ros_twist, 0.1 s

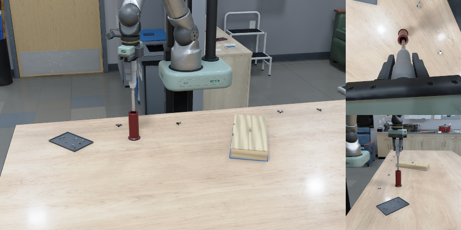R 460 -300 255, 1 0 -100, -84 55 0, 35. Base. Camera 2038 -454 771, -90 18 -39, 19 98 0

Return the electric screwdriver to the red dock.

twist: {linear: {x: 0.000, y: -0.006, z: -0.147}, angular: {x: 0.00, y: 0.00, z: 0.00}}
gripper: {position: 0.000}
cmd_vel: {linear: {x: 0.000, y: 0.000}, angular: {z: 0.00}}
